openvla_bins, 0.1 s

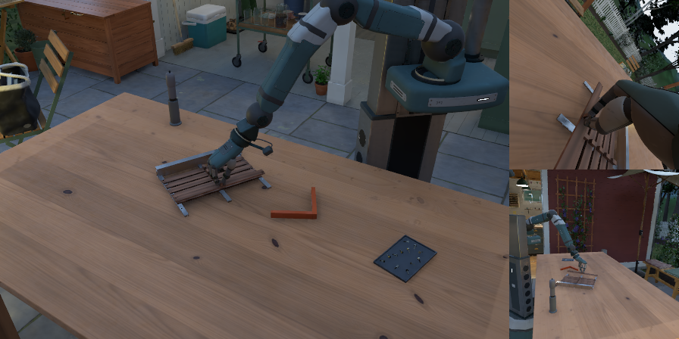R -102 33 1424, -10 73 68, -89 24 -39, 0, tips 15 38 124, 16 55 126, 7 45 63. Base. Camera 880, -1 -83 -55

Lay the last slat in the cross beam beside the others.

128 128 128 128 128 128 1 128 128 128 128 128 128 128 128 128 128 128 128
